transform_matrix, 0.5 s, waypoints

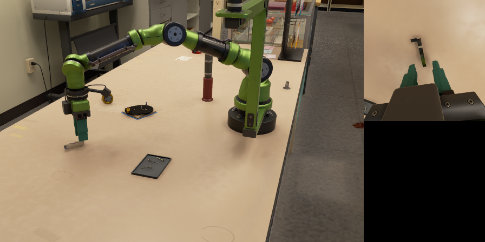R 479 343 41, -1 2 -100, 72 -69 -2, 34. Camera -180 1260 576, 30 -86 -41, -94 -33 0
matrix: 0.693 0.721 -0.007 0.479 0.721 -0.693 0.023 0.343 0.011 -0.021 -1.000 0.041; gripper: 0.034

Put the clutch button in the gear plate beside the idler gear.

matrix: 0.688 0.726 -0.005 0.479 0.726 -0.687 0.022 0.343 0.013 -0.019 -1.000 0.036; gripper: 0.028
